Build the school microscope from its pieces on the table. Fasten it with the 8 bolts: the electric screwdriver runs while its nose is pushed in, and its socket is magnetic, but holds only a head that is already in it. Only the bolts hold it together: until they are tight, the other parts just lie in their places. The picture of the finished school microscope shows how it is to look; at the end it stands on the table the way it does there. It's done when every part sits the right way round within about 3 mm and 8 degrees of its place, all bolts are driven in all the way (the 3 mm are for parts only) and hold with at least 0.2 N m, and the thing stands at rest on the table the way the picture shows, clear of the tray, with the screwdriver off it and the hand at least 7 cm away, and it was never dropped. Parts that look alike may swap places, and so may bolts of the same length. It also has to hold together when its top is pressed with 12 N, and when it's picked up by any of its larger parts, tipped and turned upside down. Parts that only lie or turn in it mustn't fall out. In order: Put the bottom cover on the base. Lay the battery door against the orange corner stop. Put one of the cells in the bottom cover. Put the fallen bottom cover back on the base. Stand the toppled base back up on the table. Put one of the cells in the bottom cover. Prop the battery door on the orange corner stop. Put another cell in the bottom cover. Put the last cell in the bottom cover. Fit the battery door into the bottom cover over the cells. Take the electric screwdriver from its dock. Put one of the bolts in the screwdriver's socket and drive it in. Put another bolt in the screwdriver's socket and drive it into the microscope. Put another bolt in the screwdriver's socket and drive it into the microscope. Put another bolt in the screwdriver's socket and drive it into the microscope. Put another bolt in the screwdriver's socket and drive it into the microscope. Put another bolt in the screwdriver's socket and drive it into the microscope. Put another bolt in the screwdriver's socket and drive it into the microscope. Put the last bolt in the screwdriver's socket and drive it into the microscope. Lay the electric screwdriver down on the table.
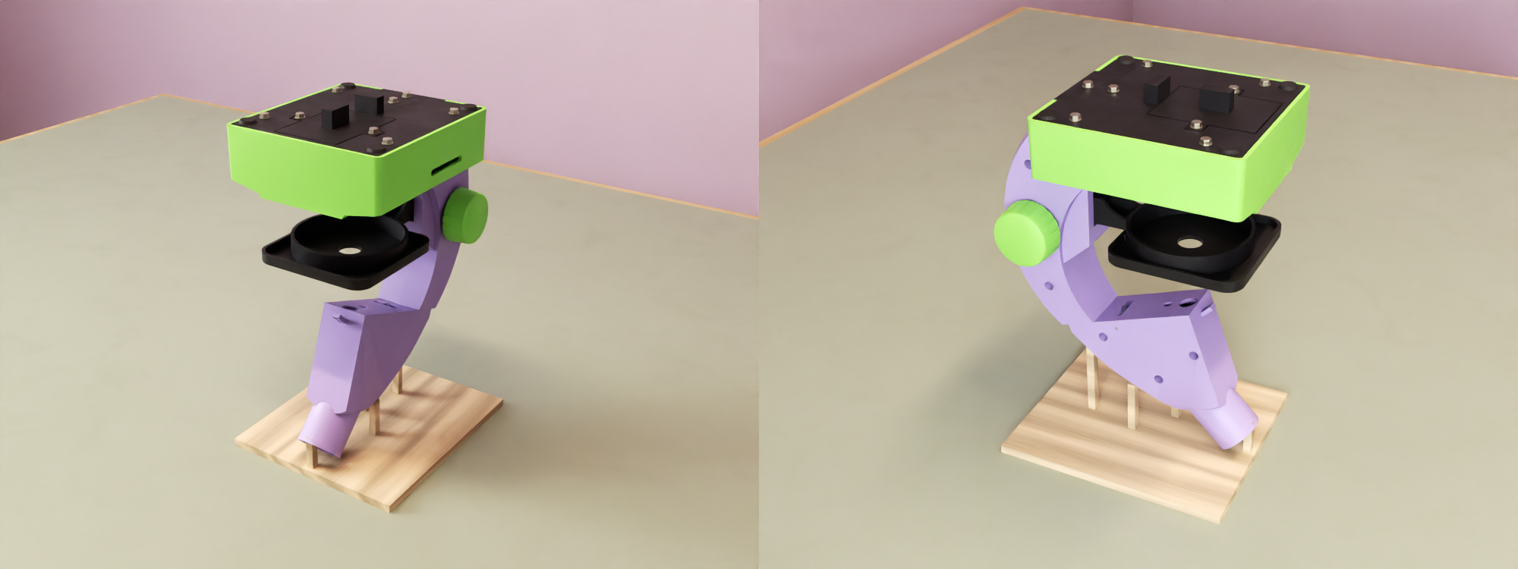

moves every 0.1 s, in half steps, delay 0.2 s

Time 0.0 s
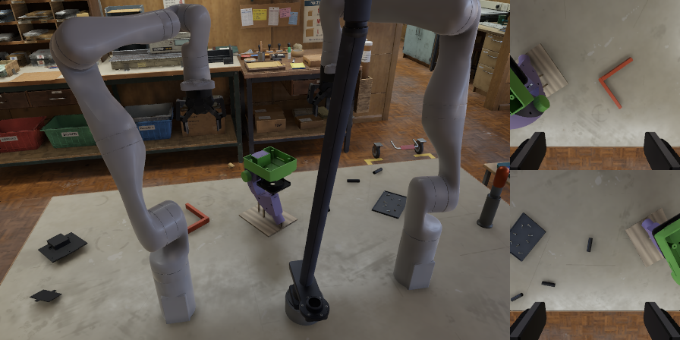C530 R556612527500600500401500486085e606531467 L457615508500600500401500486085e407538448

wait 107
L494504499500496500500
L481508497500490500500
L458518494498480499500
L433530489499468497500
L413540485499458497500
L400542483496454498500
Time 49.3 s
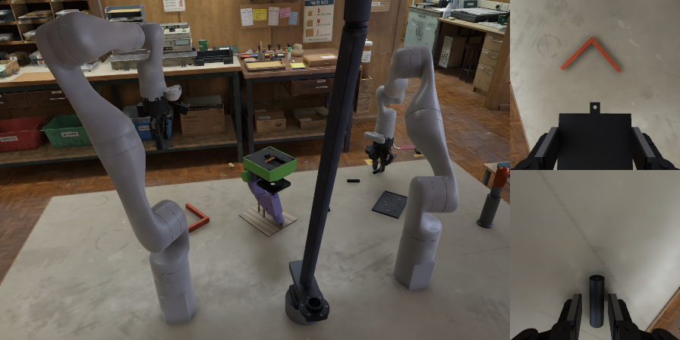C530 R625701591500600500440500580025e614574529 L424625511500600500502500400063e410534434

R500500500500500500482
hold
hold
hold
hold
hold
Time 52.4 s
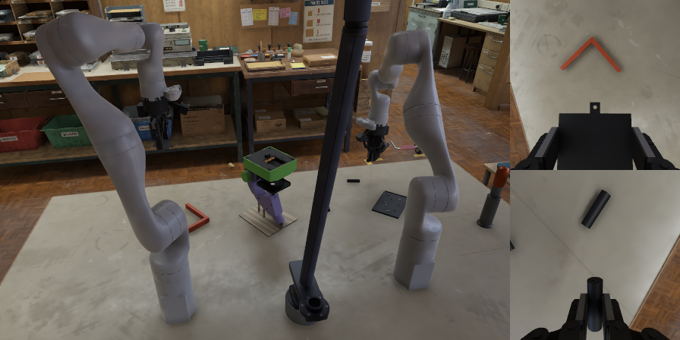C530 R610680580500600500455500590013e602555513 L424625511500600500502500400063e410534434

R416450442498528499500
R420452442500528500500
R420454442499530502500
R421456440497530501500
R420456442498528499500
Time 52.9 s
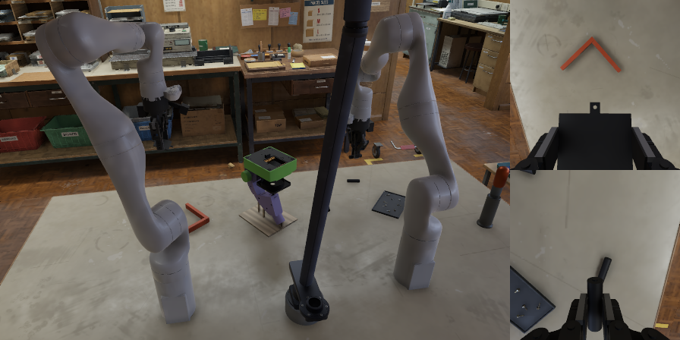C530 R588667564500600501482499598013e589544496 L424625511500600500502500400063e410534434

R421456444500528500500e461476436
R423456445500526500500
R424458446498526499500
R424460446498526499500
R424462446500526500500
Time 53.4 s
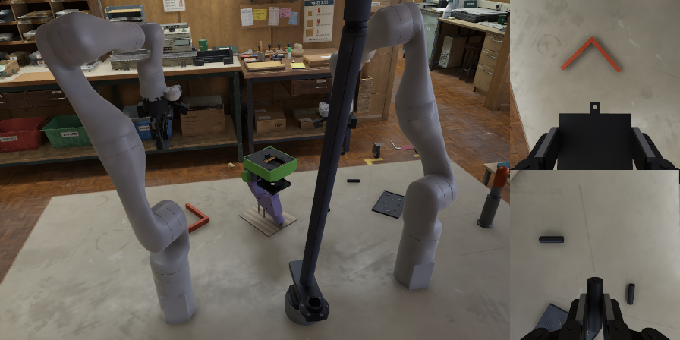C530 R567655549500600500509500600013e581538479 L424625511500600500502500400063e410534434

R424460446500526500500
R424458446500526500500
R425456449500526500500e484494462
R424458451499526502500
R425460449497526501500
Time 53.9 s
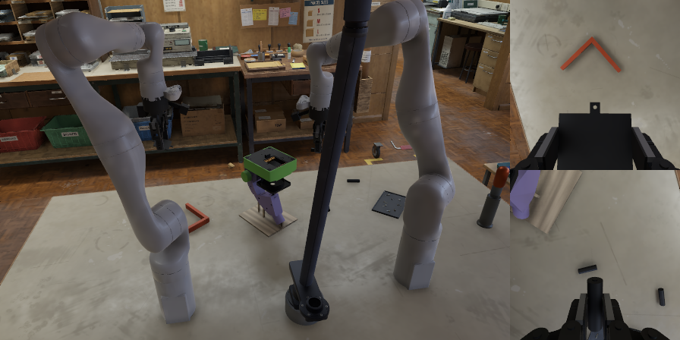C530 R546644534500600501533499594013e578535467 L424625511500600500502500400063e410534434

R424458446500526500500
R425456444500526500500
R425456444500528500500
R425456444498528499500
R431478450498528499500
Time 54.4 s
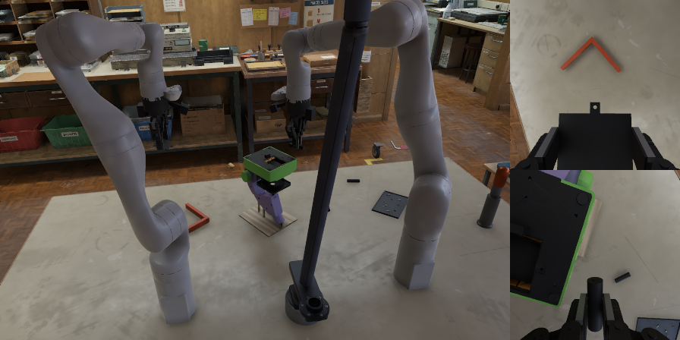C530 R526632520500600501556500583013e575534460 L424625511500600500502500400063e410534434

R444512461498530499500
R465534477500526500500
R485534490500518500500e481506492
R496522498
hold
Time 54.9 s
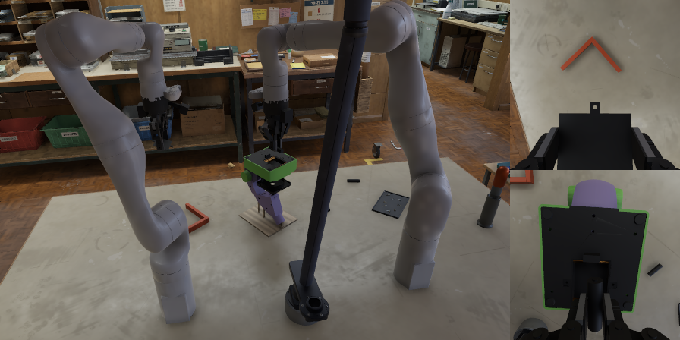C530 R512632509501600500575499566013e568536457 L424625511500600500502500400063e410534434

hold
hold
hold
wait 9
R500504500
R500514500
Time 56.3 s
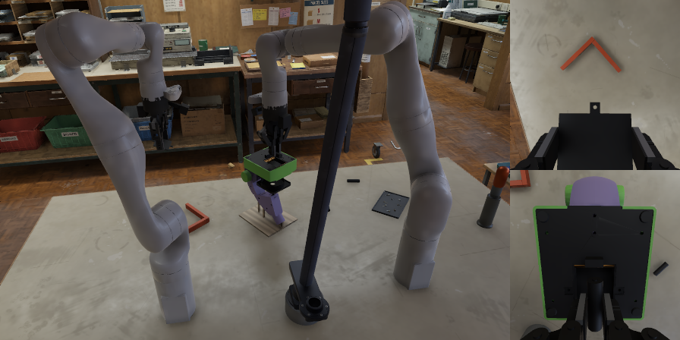C530 R512634509500600500576500565013e567537457 L424625511500600500502500400063e410534434

R500524500
R500528500
R500526500
R501520498
R501514498
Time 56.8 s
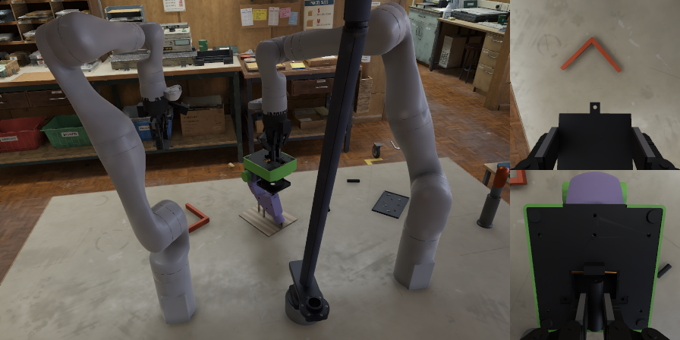C530 R511640509501600500576500565013e566537458 L424625511500600500502500400063e410534434

R500510500
R500506500
hold
R500502500500502500514
R499500502500502500504
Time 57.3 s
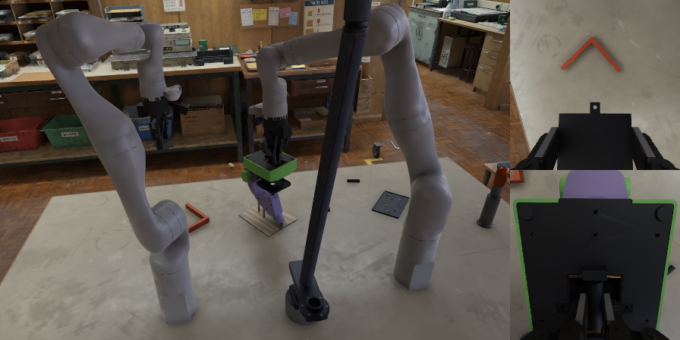C530 R512642509500600500576500565013e565537458 L424625511500600500502500400063e410534434

hold
R502500501
hold
hold
hold
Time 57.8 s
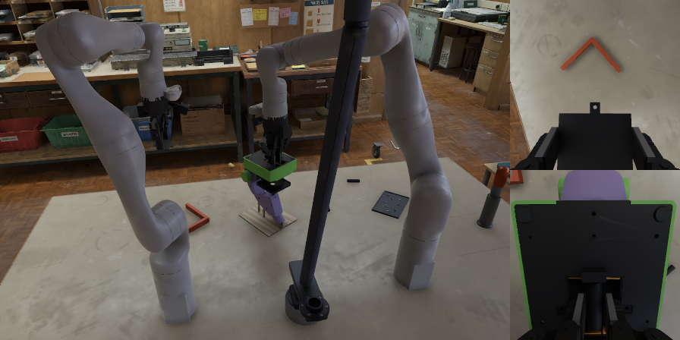C530 R512642509500600500577500564017e565537458 L424625511500600500502500400063e410534434

hold
hold
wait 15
R500494500
R498480499
R503464504500500500540
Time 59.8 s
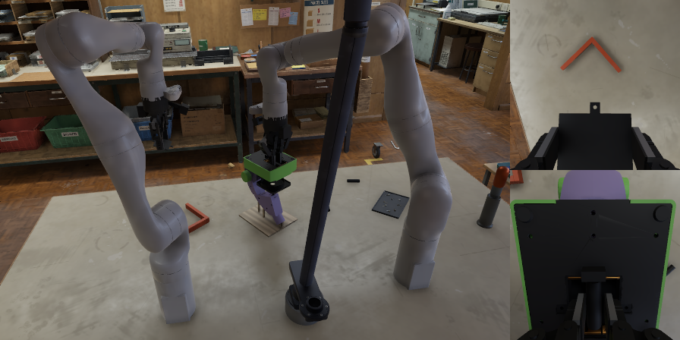C530 R512642509501600500577500564017e565537458 L424625511500600500502500400063e410534434

R514450512500502500540
R535462528500508500540
R560500545500516500540
R581536557500520500522
R587546558500522500500
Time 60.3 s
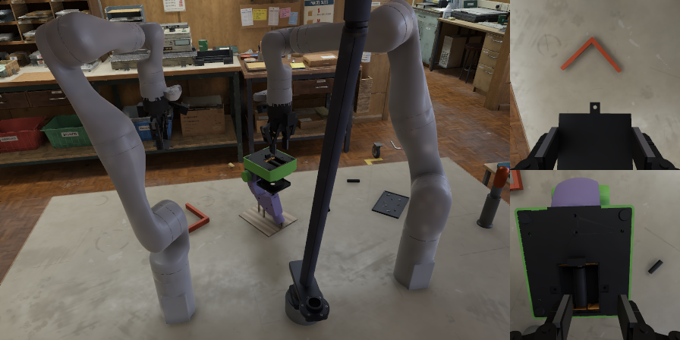C530 R519634515500600500580499559062e570536458 L424625511500600500502500400063e410534434

R585544557500522500500e509500518
R584546558500522500500
R587548562500522500500
R594566566499524497500
R589576559500522496500
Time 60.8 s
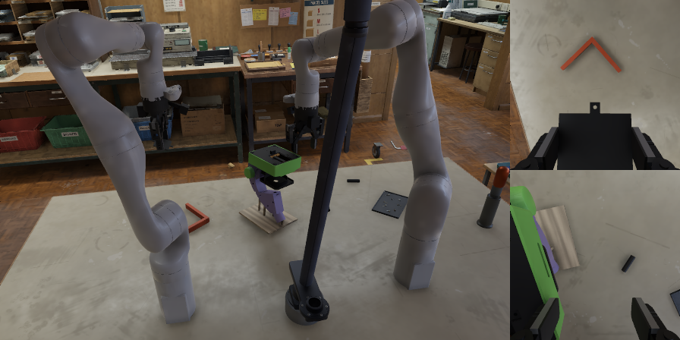C530 R542643531498600500591502542065e574535465 L424625511500600500502500400063e410534434

R587570553500522496500
R584558556502522496505
R584552560501522498500e490524558
R585548561500520500500
R588548560501520498500
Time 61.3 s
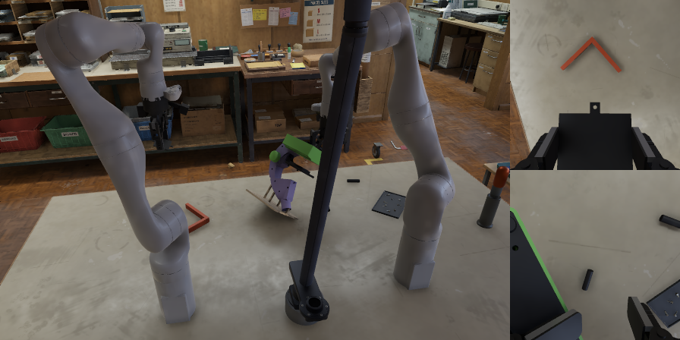C530 R565660548500600500597500522061e572541480 L424625511500600500502500400063e410534434

R588546560503522499500
R586546559502522501500
R585548557500522500500
R583548557500522500500
R569554548500520500500
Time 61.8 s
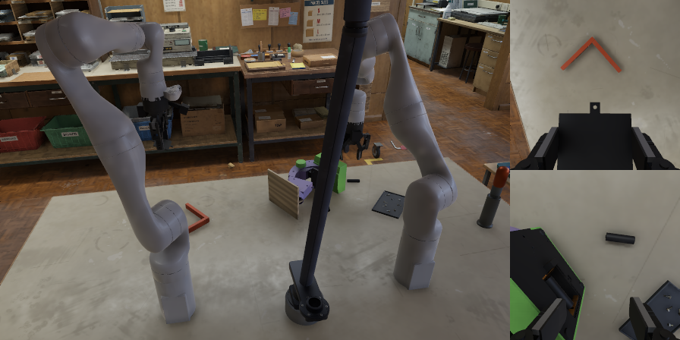C530 R589673564500600500600500502064e576550499 L424625511500600500502500400063e410534434

R548564533502518501500e508542554
R523564517502516501500
R510550507503512499500
R500528504503506499500
R497514501
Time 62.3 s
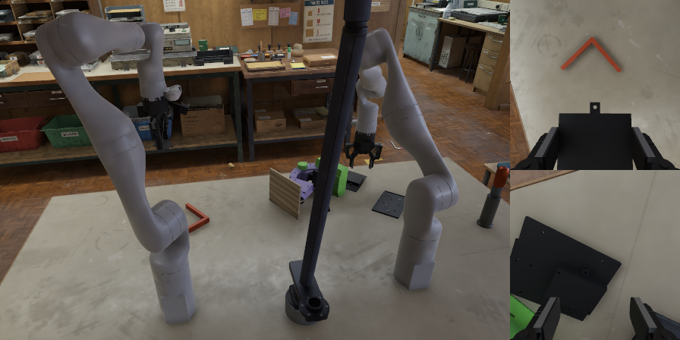C530 R601688572500600500599500486064e578560513 L424625511500600500502500400063e410534434

hold
hold
hold
hold
hold
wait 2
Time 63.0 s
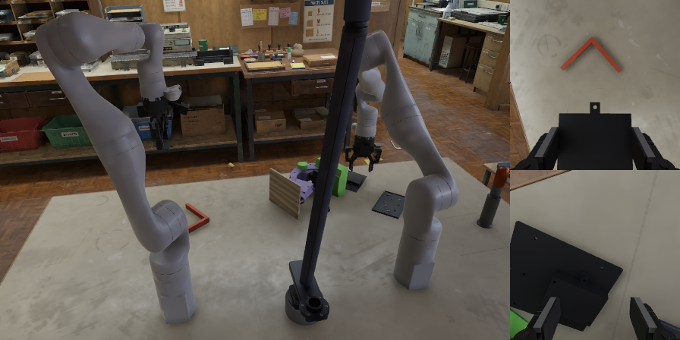C530 R600690572500600500599500485064e578561514 L424625511500600500502500400063e410534434

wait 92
R498500499500504500515 L498504499
R495502497503512499500 L496514500
R488504493507520499500 L490528502
R483504489512532499500 L482550504
R479506484514542499500 L474572507e464516521
R477506483516546500500 L464588508
